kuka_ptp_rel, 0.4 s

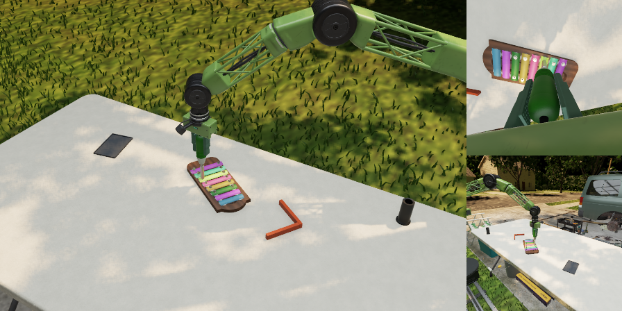R joints -7 68 59 0 54 -56, 1104 135 141, -1 0 -100, 90 -44 0, 36. Torso joints 791. Base. Camera 812 1473 1123, 11 -80 -59, -99 -14 1

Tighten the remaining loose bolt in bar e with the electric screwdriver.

PTP_REL {A1 0.07, A2 -0.20, A3 0.33, A4 0.01, A5 -0.13, A6 -0.07}
GRIP(20.3)
